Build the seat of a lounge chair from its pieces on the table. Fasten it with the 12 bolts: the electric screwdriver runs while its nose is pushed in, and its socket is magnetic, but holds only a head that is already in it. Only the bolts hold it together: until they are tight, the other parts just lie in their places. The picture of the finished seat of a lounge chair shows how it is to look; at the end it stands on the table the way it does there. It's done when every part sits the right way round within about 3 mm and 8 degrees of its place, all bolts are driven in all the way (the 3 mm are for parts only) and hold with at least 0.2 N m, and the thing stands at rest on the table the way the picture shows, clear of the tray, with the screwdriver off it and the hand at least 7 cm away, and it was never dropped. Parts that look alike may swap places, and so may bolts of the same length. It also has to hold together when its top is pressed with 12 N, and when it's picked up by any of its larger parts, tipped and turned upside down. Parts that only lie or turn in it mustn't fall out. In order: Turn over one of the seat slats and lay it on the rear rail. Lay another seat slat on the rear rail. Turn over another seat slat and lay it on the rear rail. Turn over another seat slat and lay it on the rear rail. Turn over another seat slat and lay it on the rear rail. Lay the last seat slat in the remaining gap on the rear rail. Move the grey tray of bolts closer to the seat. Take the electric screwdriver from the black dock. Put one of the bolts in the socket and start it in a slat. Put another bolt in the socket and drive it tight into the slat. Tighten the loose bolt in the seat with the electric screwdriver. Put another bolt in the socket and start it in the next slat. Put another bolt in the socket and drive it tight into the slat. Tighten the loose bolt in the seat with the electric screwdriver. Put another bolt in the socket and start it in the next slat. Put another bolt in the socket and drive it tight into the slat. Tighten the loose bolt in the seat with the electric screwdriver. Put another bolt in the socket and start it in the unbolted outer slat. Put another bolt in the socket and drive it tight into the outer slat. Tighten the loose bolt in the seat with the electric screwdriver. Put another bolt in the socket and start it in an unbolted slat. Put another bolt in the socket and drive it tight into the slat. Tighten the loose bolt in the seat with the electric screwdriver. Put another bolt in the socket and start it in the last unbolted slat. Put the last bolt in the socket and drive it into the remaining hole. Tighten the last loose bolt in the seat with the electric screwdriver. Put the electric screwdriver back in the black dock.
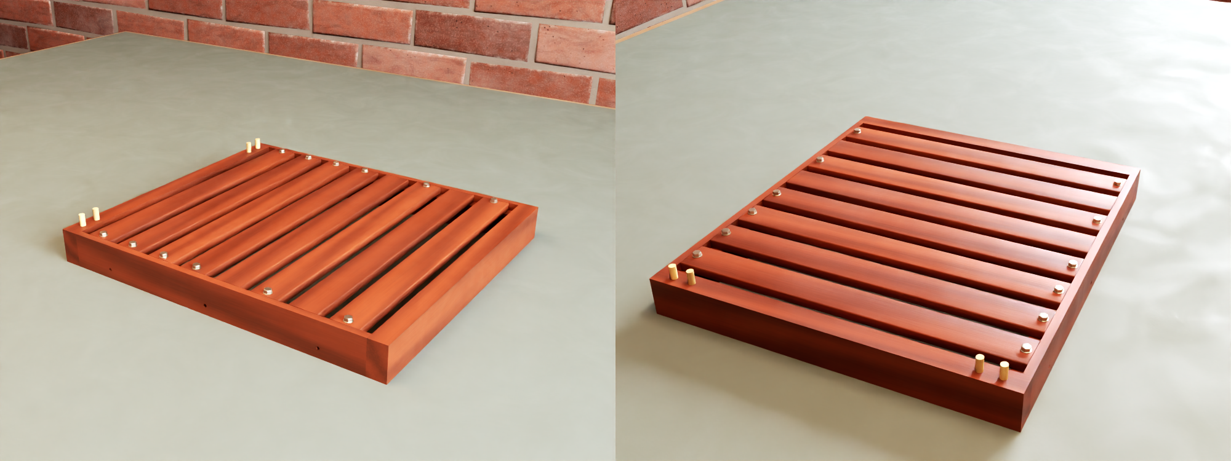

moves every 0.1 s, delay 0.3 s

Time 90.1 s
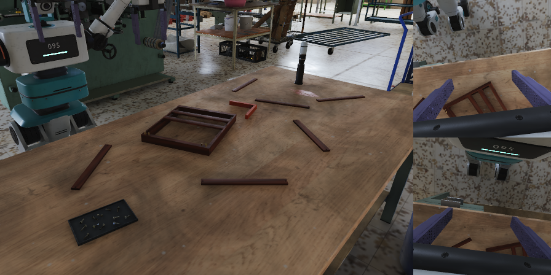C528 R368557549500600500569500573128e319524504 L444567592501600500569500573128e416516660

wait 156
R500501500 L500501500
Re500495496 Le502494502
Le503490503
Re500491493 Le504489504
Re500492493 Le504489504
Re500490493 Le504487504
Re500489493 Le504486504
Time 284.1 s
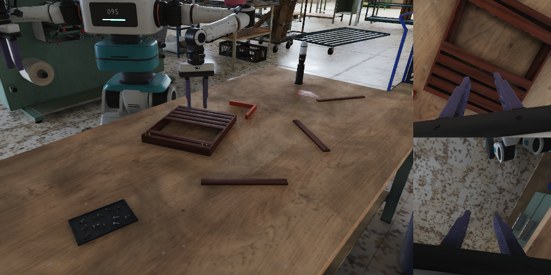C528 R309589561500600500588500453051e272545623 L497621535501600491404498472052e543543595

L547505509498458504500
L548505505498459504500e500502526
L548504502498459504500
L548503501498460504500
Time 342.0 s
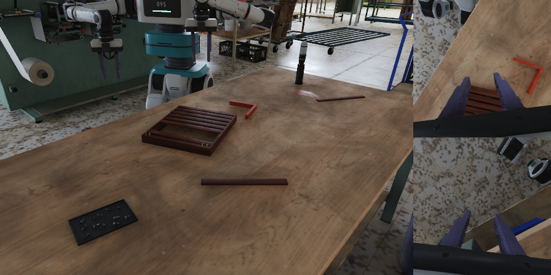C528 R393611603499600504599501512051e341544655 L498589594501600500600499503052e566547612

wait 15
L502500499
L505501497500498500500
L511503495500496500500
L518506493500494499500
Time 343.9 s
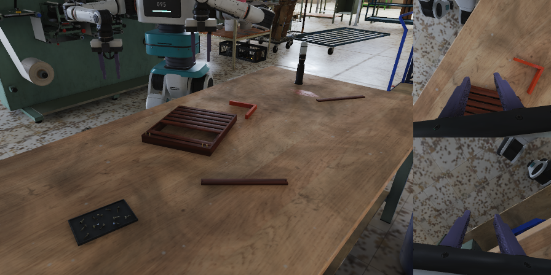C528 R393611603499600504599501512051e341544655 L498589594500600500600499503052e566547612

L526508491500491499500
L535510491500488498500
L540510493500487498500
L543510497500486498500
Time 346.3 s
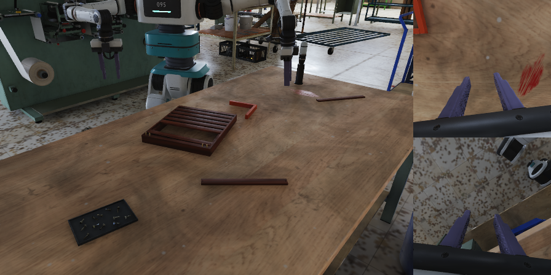C528 R393611603499600504599501512051e341544655 L598616600513599504533492594052e589525669

L547513503498485497500
L546512502497485497500
L545511502497485497500
L543511502498486497500
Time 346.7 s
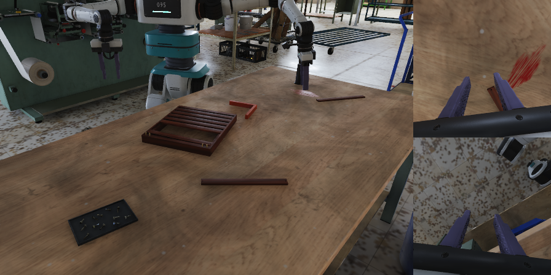C528 R393611603499600504599501512051e341544655 L619622602515599505509494599052e589528666

L538510501498488497500
L530508500498491497500
L520505500499493498500
L511503500499496499500
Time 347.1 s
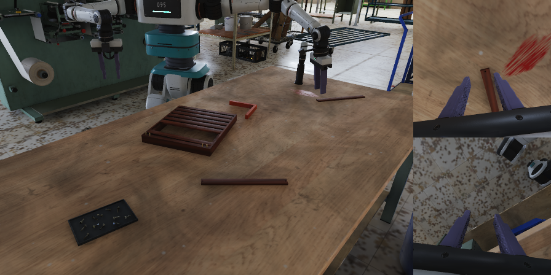C528 R393611603499600504599501512051e341544655 L641627603518598505484497599052e589533658

L505501500
L502500500500500499500
hold
hold
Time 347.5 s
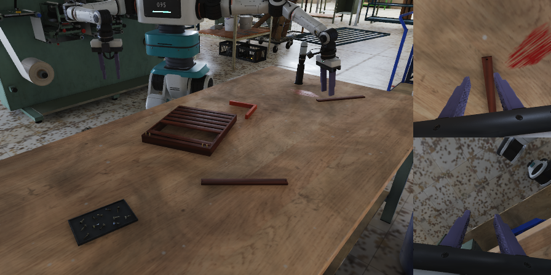C528 R393611603499600504599501512051e341544655 L649629603519598505476500597052e588537652

hold
hold
hold
hold
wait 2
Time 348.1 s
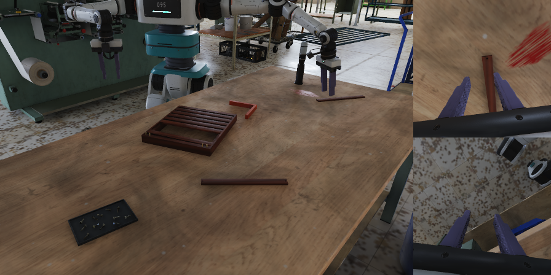C528 R393611603499600504599501512051e341544655 L649629603520598505476500597052e588537652

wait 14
L499501501
L498504502
L497509505
L496514508500501500500
L495516508
L496514507500501500500
L497512504
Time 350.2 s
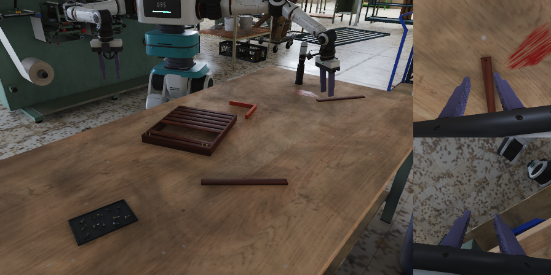C528 R393611603499600504599501512051e341544655 L648631604520598505476500597052e588536652

L499510502
L500508500
L500506500
hold
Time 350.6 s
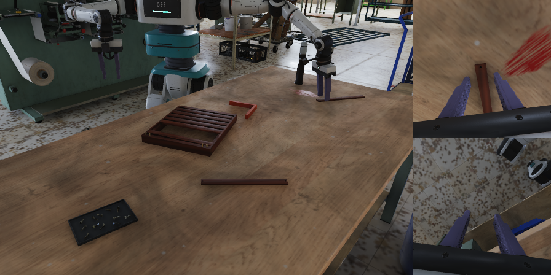C528 R393611603499600504599501512051e341544655 L647637607520598505477500597052e589536653

L500502500
hold
hold
hold
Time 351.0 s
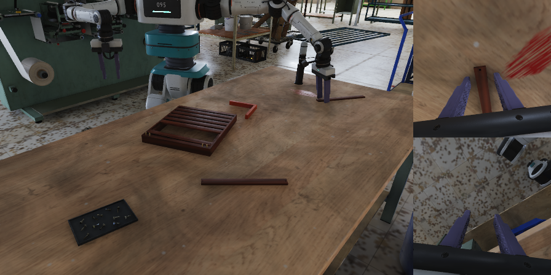C528 R393611603499600504599501512051e341544655 L647640607520598505477500597052e588537652

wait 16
L500501500
L500500500500500500460
L500500500500500500460
L500500500500500500460
hold
L500500500500500500460
L500500500500500500472
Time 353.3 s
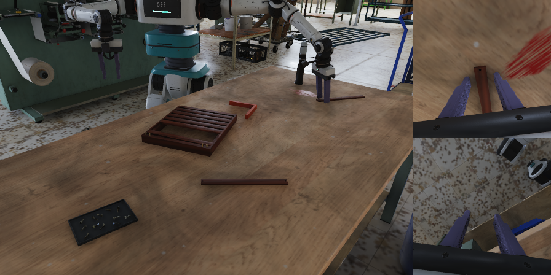C528 R393611603499600504599501512051e341544655 L647640607520598505477500597052e588537652

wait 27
L500499500
L500496500
L500493500
L499487500
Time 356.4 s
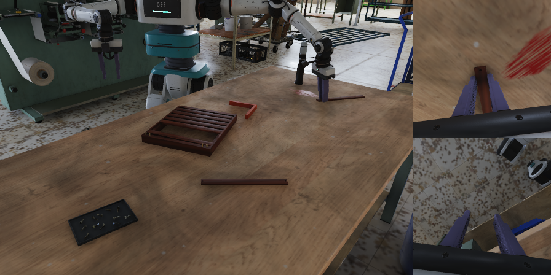C528 R393611603499600504599501512051e341544655 L647640607520598505477500597024e588537652

L497482499e502495513
L490479498500499500500
L482479495500497500500
L473481492500496500500
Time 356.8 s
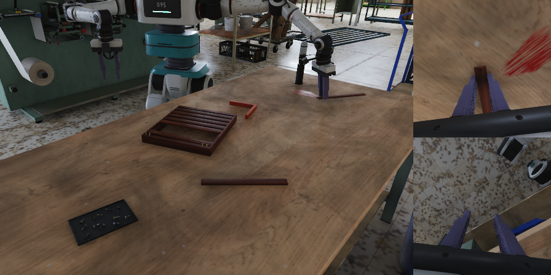C528 R393611603499600504599501512051e341544655 L646637607520598505477500597024e589536654

L465484490500495500500
L458487488500494500500
L453489486500493501500
L451490485500493501500
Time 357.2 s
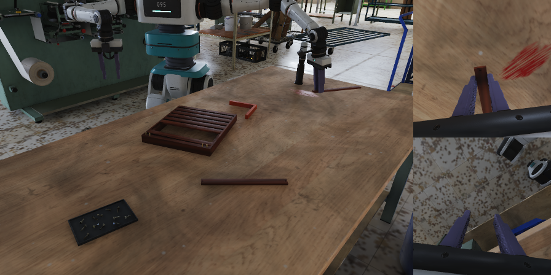C528 R393611603499600504599501512051e341544655 L637627604520598505473500596024e589531660

L452490486501493501500e500502497
L452490487501493501500
L452490486500493501500
L452491487500494500500
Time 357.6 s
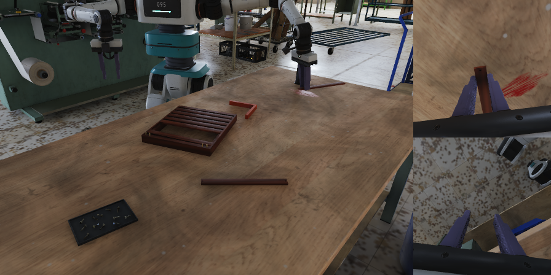C528 R393611603499600504599501512051e341544655 L619622599520598507464500593024e589528662

L452491486500494500500
L452491485500493501500
L453490485500493501500
L453490485500493500500
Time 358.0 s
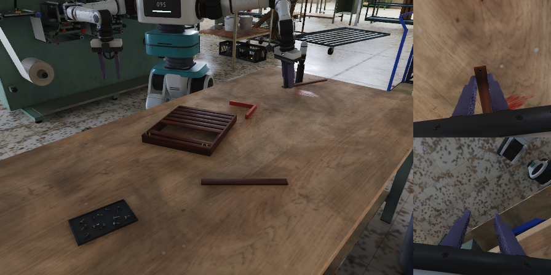C528 R393611603499600504599501512051e341544655 L595617592519598510454500589024e589529658

L453490486500493500500
L452490486501493500500
L453489486501493500500
L453490486500493501500
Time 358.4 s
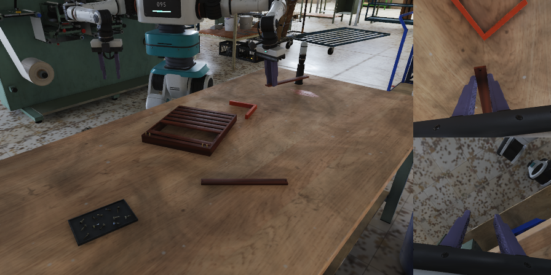C528 R393611603499600504599501512051e341544655 L575613585517598511445500583024e588534650

L452490486500494501500
L452490486500494500500e480513465
L452490485500493500500
L452490485500493500500
